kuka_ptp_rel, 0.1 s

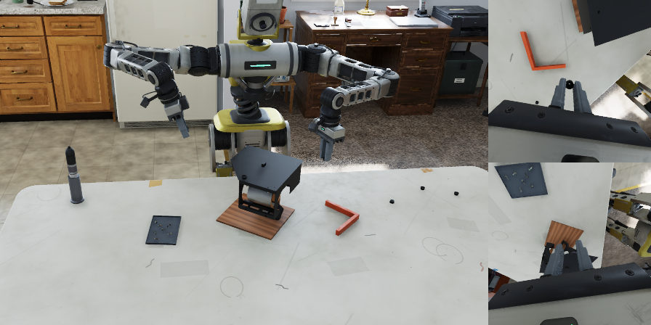R joints 131 75 -122 111 -62 82 -56, 382 -295 294, 1 34 -94, -100 4 0, 24. L joints 84 45 -84 108 -94 93 -7, 425 173 200, 0 0 -100, -93 -36 0, 15. Torso joints 422. Base. Camera 1886 -377 1037, -85 16 -49, 17 99 3

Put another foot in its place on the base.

R: PTP_REL {A1 -0.01, A2 -0.02, A3 0.01, A4 0.04, A5 -0.01, A6 -0.01, A7 0.06}
L: PTP_REL {A1 0.91, A2 -3.43, A3 0.53, A4 -2.26, A5 0.68, A6 0.80, A7 -0.88}
L: GRIP(0.0)
